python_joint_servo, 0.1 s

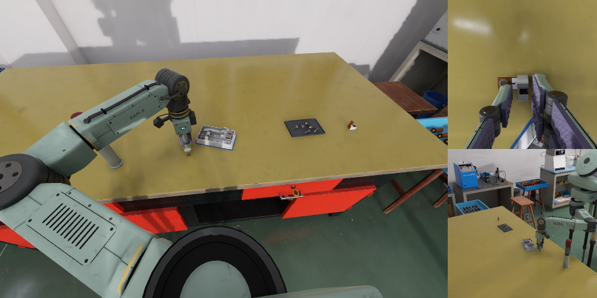R joints -66 94 86 111 -95 -92 34, 685 82 35, 0 0 -100, 98 18 0, 22. Torso joints 577. Base. Camera 232 -8 541, 63 -7 -77, -11 -99 0
arm.servo_j([-1.146, 1.649, 1.507, 1.930, -1.664, -1.605, 0.602])
arm.gripper.move(0.022)
torso.move(0.577)
base.move(0.000, 0.000, 0.000)

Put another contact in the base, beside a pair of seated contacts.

arm.servo_j([-1.146, 1.649, 1.507, 1.930, -1.664, -1.605, 0.603])
arm.gripper.move(0.000)
